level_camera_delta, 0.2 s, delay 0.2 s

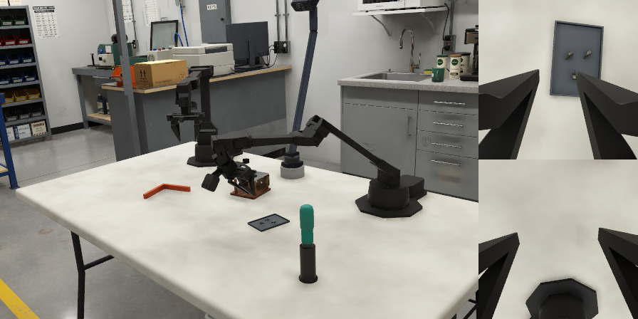R -238 443 1864, 0 100 -2, -99 0 16, 62. L -1 523 1411, 44 87 20, 56 -9 -82, 30. Camera 632, -2 28 96, 100 6 0

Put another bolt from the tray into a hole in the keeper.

R500500500500500500500 L512550471516496490500
